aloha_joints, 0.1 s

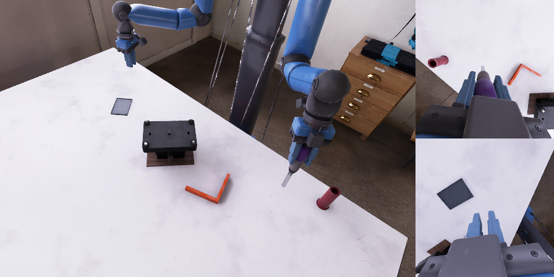R joints 30 -4 106 0 -102 39, 367 -379 183, 0 0 -100, -93 -36 0, 15. L joints 35 6 114 -1 -108 0, 417 455 293, 16 13 -98, 58 -81 -1, 35. Torso joints 838. Base. Camera 935 494 835, -54 -38 -75, -65 75 9
[0.610, 0.102, 1.995, -0.009, -1.890, 0.007, 0.38, 0.519, -0.068, 1.846, -0.002, -1.779, 0.684, 0.16, 0.838, 0.000, 0.000, 0.000]

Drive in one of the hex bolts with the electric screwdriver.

[0.487, 0.088, 2.009, -0.004, -1.888, 0.001, 0.27, 0.521, -0.068, 1.846, -0.001, -1.778, 0.682, 0.16, 0.838, 0.000, 0.000, 0.000]
